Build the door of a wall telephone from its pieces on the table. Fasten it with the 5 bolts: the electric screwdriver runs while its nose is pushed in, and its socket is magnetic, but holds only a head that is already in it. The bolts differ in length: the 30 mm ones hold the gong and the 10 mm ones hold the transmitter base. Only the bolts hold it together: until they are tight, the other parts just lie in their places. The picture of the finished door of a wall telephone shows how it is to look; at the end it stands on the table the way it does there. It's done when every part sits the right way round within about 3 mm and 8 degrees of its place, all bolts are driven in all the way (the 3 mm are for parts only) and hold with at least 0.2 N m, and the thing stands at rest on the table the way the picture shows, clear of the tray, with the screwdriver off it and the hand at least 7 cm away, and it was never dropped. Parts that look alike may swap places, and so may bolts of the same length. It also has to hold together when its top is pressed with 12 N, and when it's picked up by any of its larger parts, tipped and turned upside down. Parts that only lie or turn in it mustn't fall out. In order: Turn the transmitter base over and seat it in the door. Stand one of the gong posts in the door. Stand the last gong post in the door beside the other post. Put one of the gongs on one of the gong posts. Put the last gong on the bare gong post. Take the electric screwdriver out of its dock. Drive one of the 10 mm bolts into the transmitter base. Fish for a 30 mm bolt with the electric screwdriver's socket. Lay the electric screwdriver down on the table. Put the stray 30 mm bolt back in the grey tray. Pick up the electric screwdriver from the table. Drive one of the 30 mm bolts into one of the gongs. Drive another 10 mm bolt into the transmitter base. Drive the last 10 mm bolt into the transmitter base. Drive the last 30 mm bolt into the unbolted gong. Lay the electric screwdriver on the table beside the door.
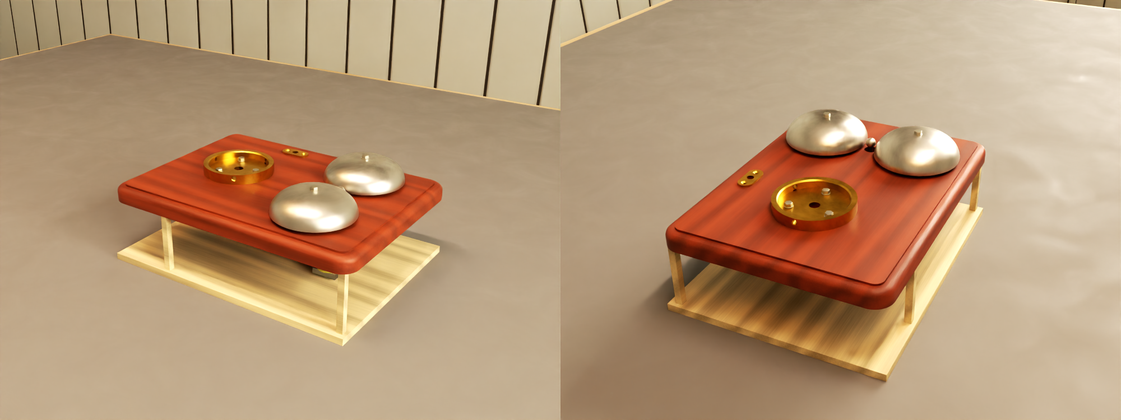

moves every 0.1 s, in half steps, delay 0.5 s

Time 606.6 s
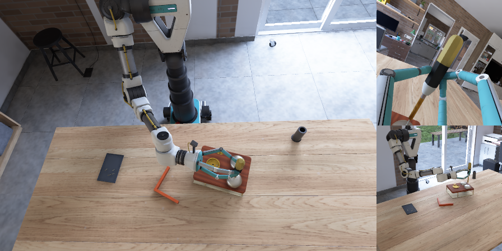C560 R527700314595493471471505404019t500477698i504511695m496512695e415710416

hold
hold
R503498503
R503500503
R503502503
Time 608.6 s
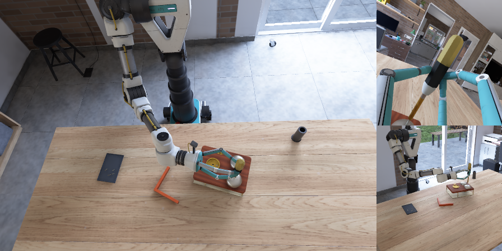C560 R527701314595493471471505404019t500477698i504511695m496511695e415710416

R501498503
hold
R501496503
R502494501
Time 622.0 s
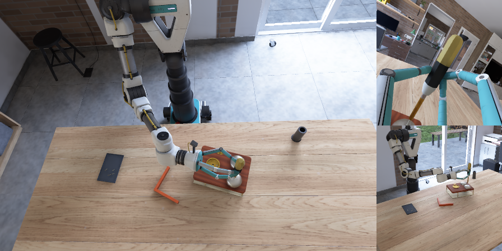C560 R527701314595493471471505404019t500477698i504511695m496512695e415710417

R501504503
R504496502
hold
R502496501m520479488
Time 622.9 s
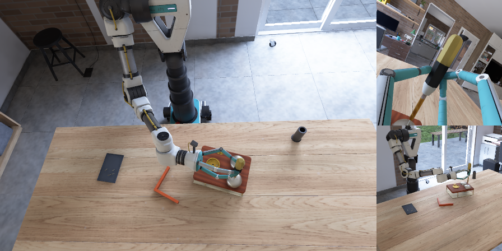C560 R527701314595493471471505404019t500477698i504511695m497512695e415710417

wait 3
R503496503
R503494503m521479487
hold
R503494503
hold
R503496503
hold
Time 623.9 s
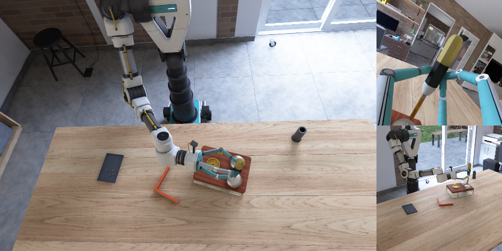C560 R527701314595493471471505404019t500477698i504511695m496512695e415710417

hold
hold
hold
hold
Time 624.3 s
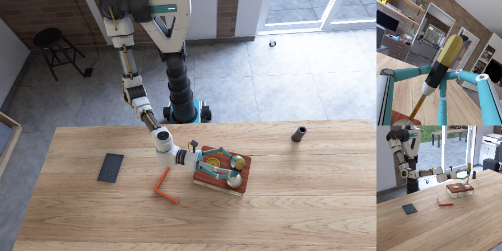C560 R527701314595493471471505404019t500477698i504511695m496512695e415710417

Rt499532489
Rt499532489
hold
hold
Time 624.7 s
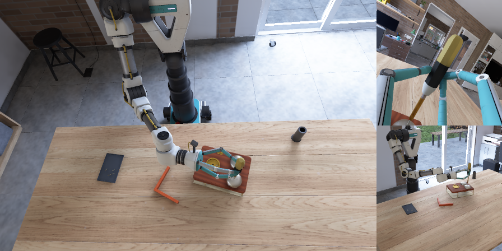C560 R527701314595493471471505404019t500477698i504511695m496512695e415710417

R501498503
R501500503
hold
R503502503
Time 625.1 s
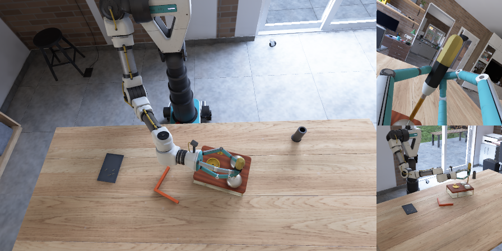C560 R527701314595493471471505404019t500477698i504511695m496512695e415710417

hold
R502498501m520479488
R501496503
hold
hold
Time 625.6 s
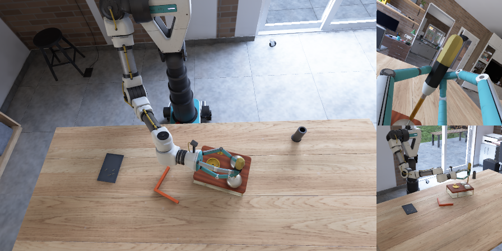C560 R527701314595492471471505404019t500477698i504511695m497512695e415710417

Rt499532488i479481488m520479487
Rt499532488
hold
Rt499532489
Rt499532489
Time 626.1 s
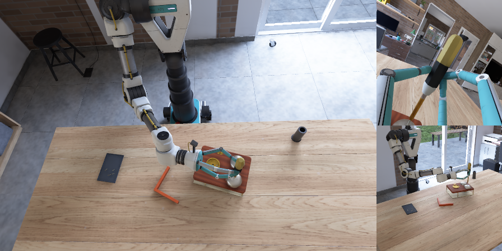C560 R527701314595493471471505404019t500477698i504511695m497512695e415710417

Rt499532489
hold
hold
hold
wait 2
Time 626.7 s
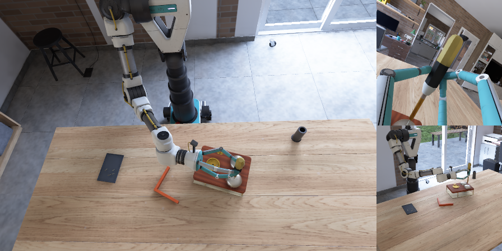C560 R527701315595493471471505404019t500477698i504512695m496512695e415710417

hold
hold
hold
hold
hold
hold
hold
Rm521479487
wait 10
R503494503
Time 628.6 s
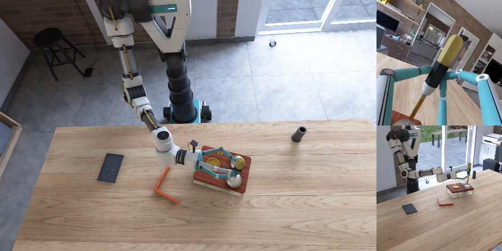C560 R527701315595493471471505404019t500477698i504512695m496512695e415710417

hold
R502492501
R503494499i479479487
Rt500532488
hold
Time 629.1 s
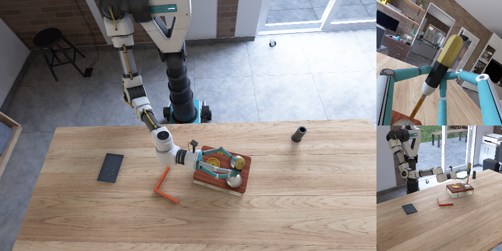C560 R527701315595493471471505404019t500477698i504512695m496512695e415710417

hold
R501496503
hold
hold
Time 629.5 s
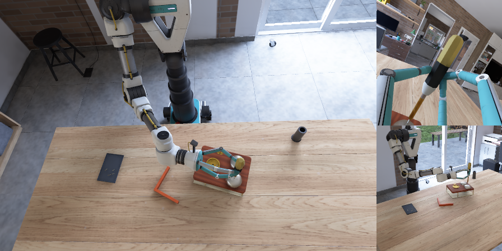C560 R527700314595493471471505404019t500477698i504512695m496512695e415710417

Rm520479487
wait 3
R502496501
R500496500
hold
R500498500
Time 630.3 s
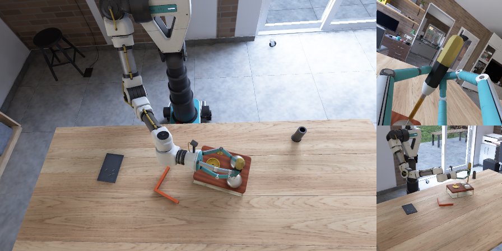C560 R527700314595493471471505404019t500477698i504512695m496512695e415710417

R500500500
hold
R501500503
R503500503
R503502503
R503502503
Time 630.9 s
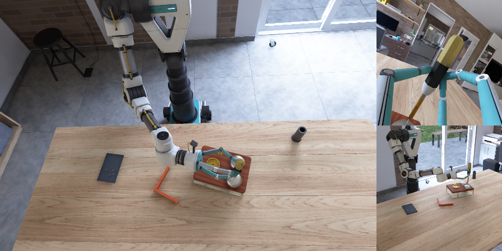C560 R527700314595493471471505404019t500477698i503512695m496512695e415710416

hold
R501500503
hold
hold
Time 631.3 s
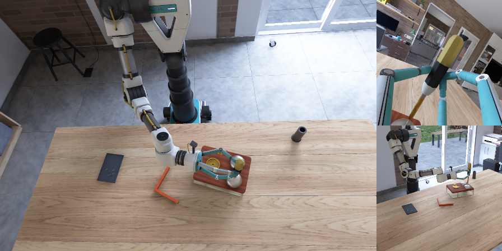C560 R527701314595493471471505404019t500477698i503512695m496512695e415710416

hold
hold
hold
hold
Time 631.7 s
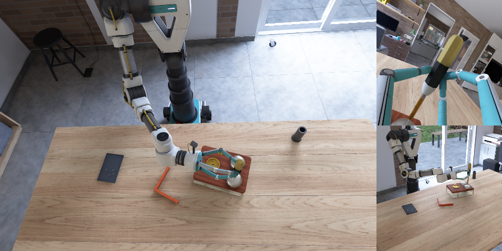C560 R527701314595492471471505404019t500477698i504512695m496512695e415710417

hold
hold
hold
hold
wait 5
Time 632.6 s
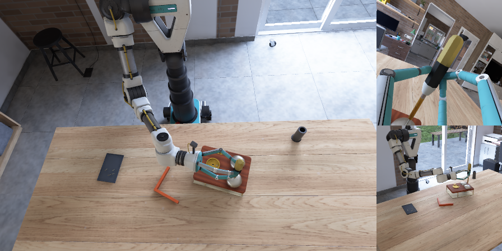C560 R527702314595493471471505404019t500477698i503512695m496512695e415710417

hold
hold
hold
hold
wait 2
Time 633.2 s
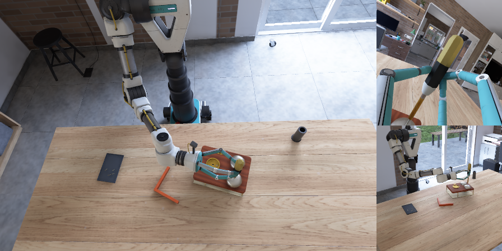C560 R527702314595493471471505404019t500477698i503512695m496512695e415710417

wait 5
Rm521479487
hold
hold
hold
hold
R501500503
hold
R503502503
R503504503
R503506503
R501508503
R501508503
R501508503
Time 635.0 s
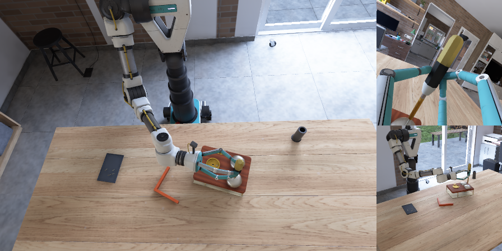C560 R527702314595493471471505404019t500477698i504512695m496512695e415710417

R503508503
R503506503
R503504503
R501502503
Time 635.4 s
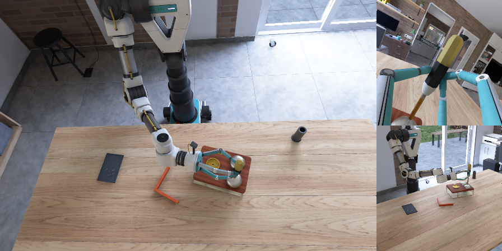C560 R527703314595493471471505404019t500477698i504512695m496512695e416710417

R502502501
R502502501
R504502502
R503502503
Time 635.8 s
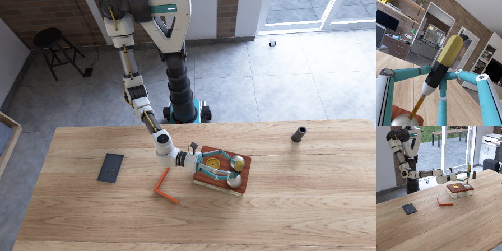C560 R527705314595493471471505404019t500477698i504512695m496512695e416710417

hold
R503502503
hold
hold
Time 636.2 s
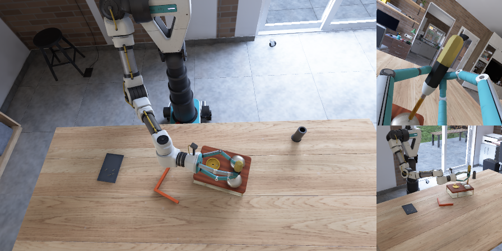C560 R527706314595493471471505404019t500477698i503512695m496512695e416710417

R502498501
R501496503m520479488
hold
hold
hold
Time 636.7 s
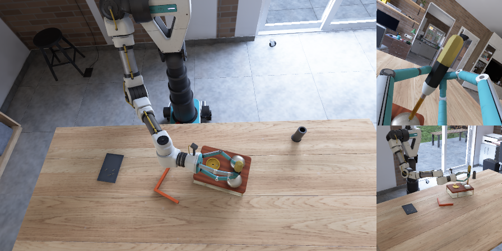C560 R527706314595492471471505404019t500477698i504511695m496512695e417710417

hold
hold
hold
hold
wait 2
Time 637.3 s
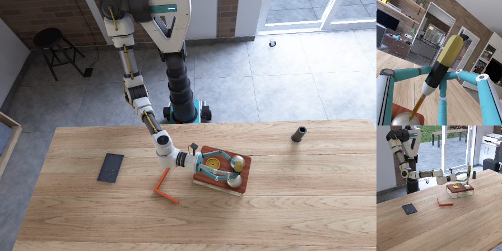C560 R527706314595493471471505404019t500477698i504512695m496512695e416711418

hold
hold
hold
hold
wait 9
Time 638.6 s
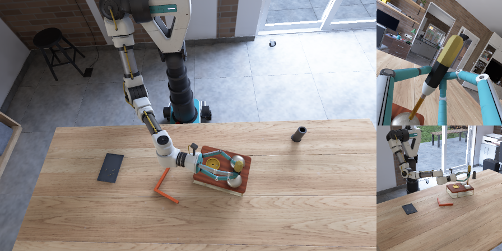C560 R527706314595493471471505404019t500477698i504512695m496512695e416711417

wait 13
R502500501
R502504501
R501508503
R502510505
R502510505
hold
R501508503501500503500
R499508502
R500508500
R500508500
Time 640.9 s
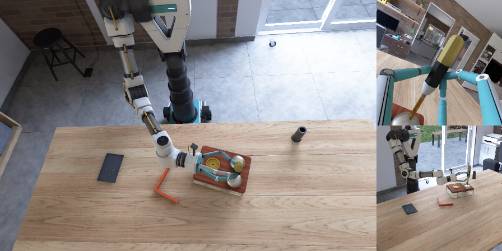C560 R527706314595492471471505404019t500477698i504512695m497512695e417710417

R503508499
R504508500
hold
R505508502
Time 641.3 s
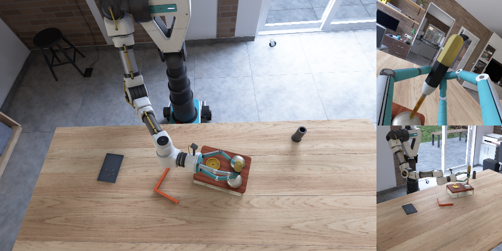C560 R527707314595492471471505404019t500477698i504511695m497512695e417711418

R504510506
hold
R499508506
R498508505
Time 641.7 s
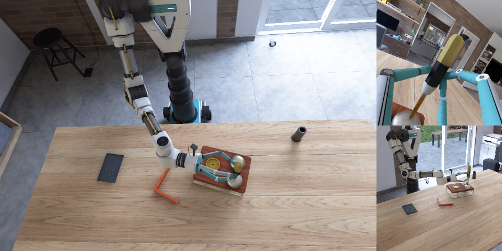C560 R527707314595492471471505404019t500477698i504511695m497512695e417710417

R498510504
R499510502
R502510501
hold
